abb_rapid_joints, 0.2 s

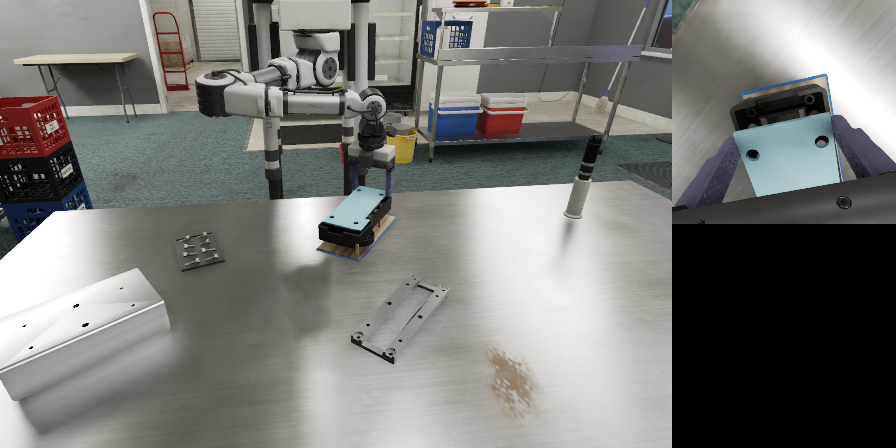R joints 50 87 -98 139 86 -84 124, 521 117 94, -8 5 -100, 58 82 0, 86. Torso joints 647. Base. Camera 1500 -92 520, -88 10 -47, 12 99 -1
MoveAbsJ [49.9,86.6,-98.3,138.6,85.6,-84.4,124.1], vmax, fine, tool0;
g_MoveTo 86.0;
Set_torso [647.0];
Set_base [0.0,0.0,0.0];

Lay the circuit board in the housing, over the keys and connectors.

MoveAbsJ [49.8,86.5,-98.5,138.6,85.3,-84.4,124.2], vmax, fine, tool0;
g_MoveTo 76.0;
Set_base [0.0,0.2,0.0];
